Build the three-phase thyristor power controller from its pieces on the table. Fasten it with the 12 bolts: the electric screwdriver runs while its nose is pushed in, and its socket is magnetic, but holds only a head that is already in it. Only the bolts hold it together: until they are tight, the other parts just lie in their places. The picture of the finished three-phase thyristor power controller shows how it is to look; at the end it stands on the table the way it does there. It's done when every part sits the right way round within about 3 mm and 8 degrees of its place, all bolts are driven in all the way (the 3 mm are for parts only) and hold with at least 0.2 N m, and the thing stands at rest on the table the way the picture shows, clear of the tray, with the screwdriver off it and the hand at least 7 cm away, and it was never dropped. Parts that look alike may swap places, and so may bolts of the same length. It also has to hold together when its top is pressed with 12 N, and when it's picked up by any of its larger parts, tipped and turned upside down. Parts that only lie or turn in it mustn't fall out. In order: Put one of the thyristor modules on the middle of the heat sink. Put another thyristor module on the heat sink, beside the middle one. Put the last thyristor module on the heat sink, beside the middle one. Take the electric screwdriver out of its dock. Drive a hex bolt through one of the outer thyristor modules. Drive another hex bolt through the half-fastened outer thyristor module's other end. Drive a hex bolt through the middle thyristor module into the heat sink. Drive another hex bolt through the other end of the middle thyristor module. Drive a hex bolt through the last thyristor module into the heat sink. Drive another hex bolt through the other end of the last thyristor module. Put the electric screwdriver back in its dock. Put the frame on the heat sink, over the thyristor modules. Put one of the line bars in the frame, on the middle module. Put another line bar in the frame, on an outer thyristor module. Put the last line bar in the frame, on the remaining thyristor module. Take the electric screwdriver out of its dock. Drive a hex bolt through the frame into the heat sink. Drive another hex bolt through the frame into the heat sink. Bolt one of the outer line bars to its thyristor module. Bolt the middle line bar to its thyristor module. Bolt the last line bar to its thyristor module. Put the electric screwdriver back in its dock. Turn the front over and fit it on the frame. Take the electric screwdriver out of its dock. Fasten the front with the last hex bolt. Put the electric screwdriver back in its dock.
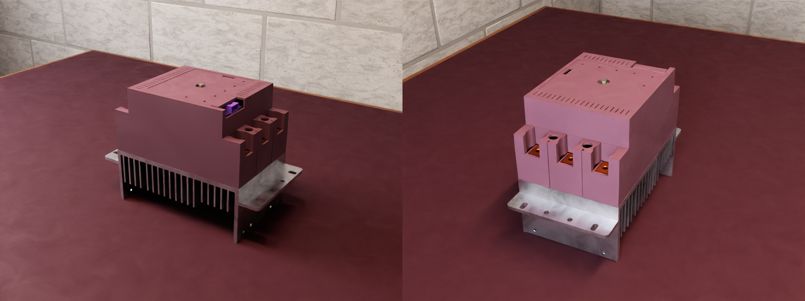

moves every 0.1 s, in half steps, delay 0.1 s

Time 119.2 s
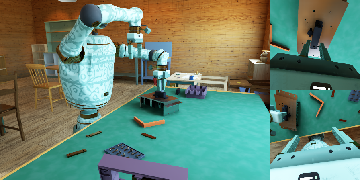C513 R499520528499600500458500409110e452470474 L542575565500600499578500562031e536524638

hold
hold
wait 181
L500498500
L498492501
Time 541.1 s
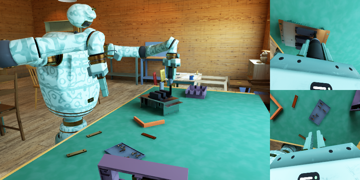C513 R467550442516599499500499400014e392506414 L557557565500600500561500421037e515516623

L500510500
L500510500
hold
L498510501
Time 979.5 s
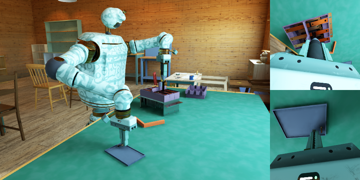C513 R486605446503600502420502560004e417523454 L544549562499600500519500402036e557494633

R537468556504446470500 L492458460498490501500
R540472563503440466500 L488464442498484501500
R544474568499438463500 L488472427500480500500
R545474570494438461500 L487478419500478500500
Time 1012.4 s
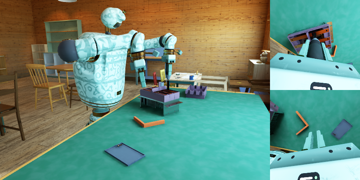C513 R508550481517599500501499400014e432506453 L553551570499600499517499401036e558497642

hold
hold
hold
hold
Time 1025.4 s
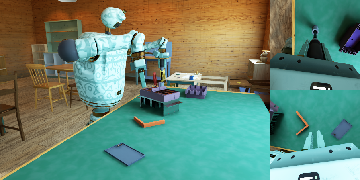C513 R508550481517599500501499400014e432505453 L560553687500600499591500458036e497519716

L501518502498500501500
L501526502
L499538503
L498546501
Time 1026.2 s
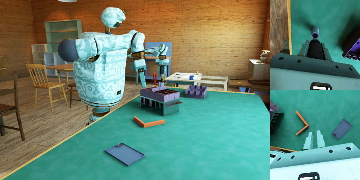C513 R508550481517599500501499400014e432505453 L560569687499600498591500458036e495524716

L497532499
L497522499e497514497
L499516498
L500514500
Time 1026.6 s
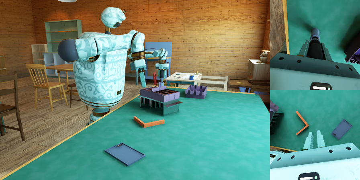C513 R508550481517599500501499400014e432505453 L560578687499600498591500458036e494527715

L498510501
L498506501
L500502500
L500500500
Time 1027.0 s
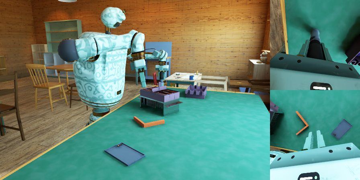C513 R508550481517599500501499400014e432505453 L560581687499600498591500458036e493528715

hold
hold
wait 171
L500500500500500500525
hold
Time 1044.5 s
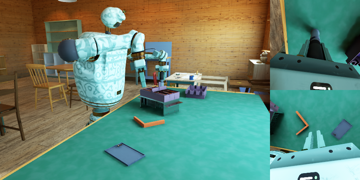C513 R508550481517599500501499400014e432505453 L560581687499600498591500458036e494528715

hold
hold
L498498501
L498494501
L498488501
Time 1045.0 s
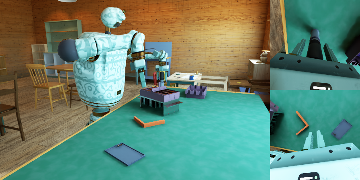C513 R508550481517599500501499400014e432505453 L560581687499600498591500458061e494528715

L500474500
L500460500
L500450500e505490502
L501442502
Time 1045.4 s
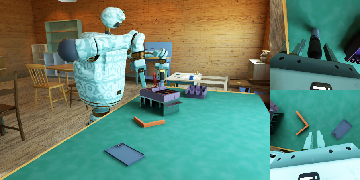C513 R508550481517599500501499400014e432505453 L560576688499600498591500458061e494526716

R500498500 L502440499
L505440496
L514446487
L527456476
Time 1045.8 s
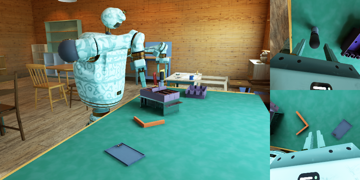C513 R508550481517599500501499400014e432506453 L561563687499600498591500458061e496522716

L544466460
L557474445500500500519
L562482436
L564488436
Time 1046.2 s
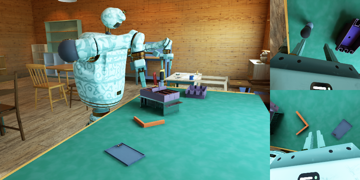C513 R508550481517599500501499400014e432506453 L570555678499600498591500458061e508514713

L567492434
L571496432501502497500
L571498432e573462447
L569500433
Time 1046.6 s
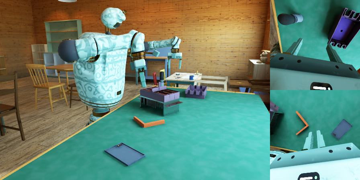C513 R508550481517599499501499400014e432506453 L585553664499600499590501457080e526507704

L568510436
L567522439e559486435
L564536442
L558550447
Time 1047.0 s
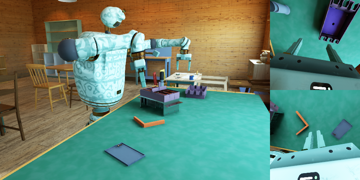C513 R508550481517599500501499400014e432505453 L600555649499600499590501457080e540501689

L553562451
L550566455
L545562459
L541554465
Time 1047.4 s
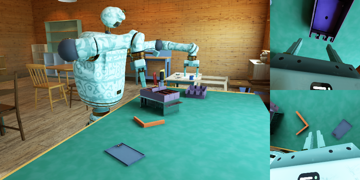C513 R508550481517599500501499400014e432505453 L612568637499600499590501457080e551505674

L531540476e520516455
L520524485
L510510493
hold
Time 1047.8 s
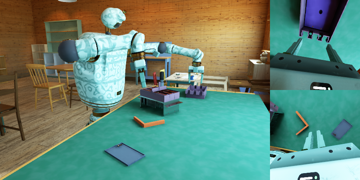C513 R508550480517599500501500400014e433506453 L619578631499600499590500457080e555509663

hold
hold
hold
hold
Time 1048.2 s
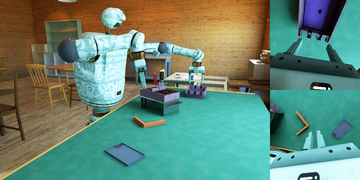C513 R508550481517599500501499400014e432506453 L619578630500600499590500457080e555510663

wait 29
L500500500
L501508502
L499518503502502499500
L496534502
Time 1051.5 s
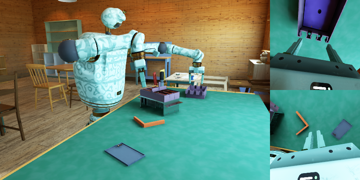C513 R508550481517599500501500400014e432506453 L619579631500600499590500457080e555510662

L496546500
L498550501
L499548503
L499542503
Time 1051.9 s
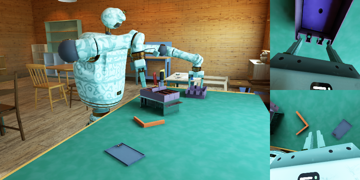C513 R508550481517599500501499400014e432506453 L619588631500600500590500456080e556515661

L498536501
L499530498
L499524498
L500514500
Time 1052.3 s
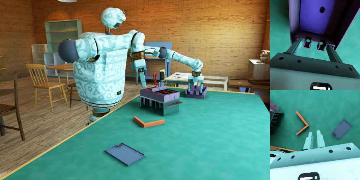C513 R508550481517599500501499400014e432506453 L619597631500600500590500456080e556520659

L498508501
hold
hold
L500498500501500497460
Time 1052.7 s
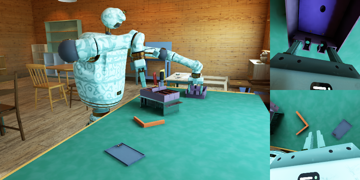C513 R508550481517599500501499400014e432506453 L619599631500600500590500456080e556521658

L500498500501500497460
L500498500500500500490
L500498500500500500490
L498498501500500500490
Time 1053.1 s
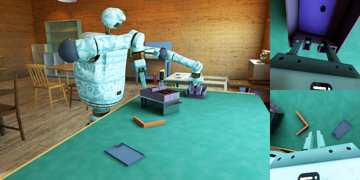C513 R508550481517599500501499400014e432506453 L619599631500600500590500456071e556521659

hold
hold
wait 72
R498500501500500500540
R500500504502496499540 L500494500
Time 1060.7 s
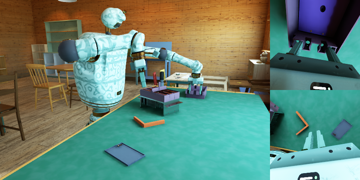C513 R508550481517599500501500400014e432506453 L618599631500600500590500456071e556521659

R502500510506492498540 L500486500
R509500520512484493527 L500472500
R513500531519474488500 L497456499
R519498540523464483500 L494444492498500501500e497466514
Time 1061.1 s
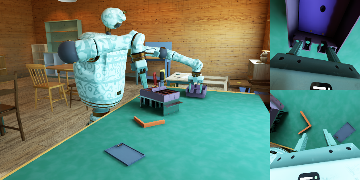C513 R510550484520598508511506401068e432507453 L618595631500600499590500456071e556520660

R525498548526460480500 L490436482493500503500
R527498552528458475500 L486432471485500506500
R527496552529458472500 L481432460478502509500
R526494550528460468500 L478430453474502511500
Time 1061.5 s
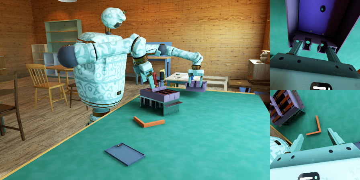C513 R516550494529589534542520412081e431511453 L616582625496599490590499456071e555513663

R524494551527462467500e501520502 L477430451475500513500
R524494551526464465500 L475426447473500514500
R524494551525466463500 L475426446472500512500
R522494551524468459500 L473428446472500512500
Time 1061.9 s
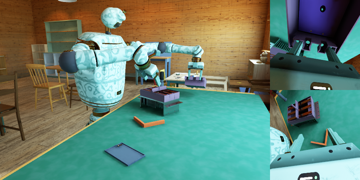C513 R522549505536572560571521432081e432516453 L611567615486594470590499457071e555509665

R521494550525470457500 L473426448472502512500
R518492547524476459500 L472426451472502512500e501500502
R515492541520480465500 L472424451473500514500
R510494528514486472500 L475424452473500514500e501512497
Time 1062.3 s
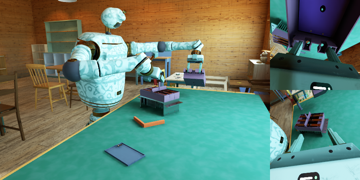C513 R527548516540548578587507452081e434525454 L605551603478584451590499457071e554507666

R505496517509492481500 L477424451471500513500
R501498508507496491500 L474424450471500513500e502516490
L474422450472500512500
R498500501 L474426450472500512500e504518483
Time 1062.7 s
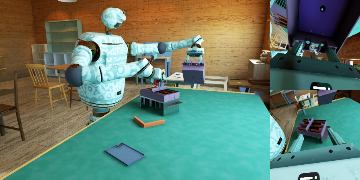C513 R528547519540537584590499457081e436531456 L599534592470569434590499457071e555510665

L476426449471500513500e508530477
L477426451471500514500e508528477
L476426454472502512500e506522478
L465432454472502512500e501530482
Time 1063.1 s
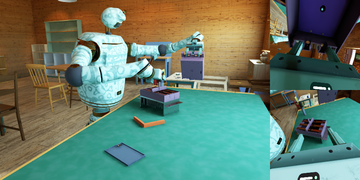C513 R528548519540537584590499457081e436531456 L594518581463549421591500458071e556515661

L455444456472500512500e496544491
L443462459471500514500e489562496
L435478460471500514500e483578496
L429484461471500513500
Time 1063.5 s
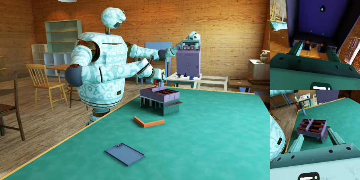C513 R528547519540537584590499457081e436531456 L584508572460527413591499458071e555524658

L425488462472502512500
L423490461473502514500
L422492460473502514500
L423492461472502512500
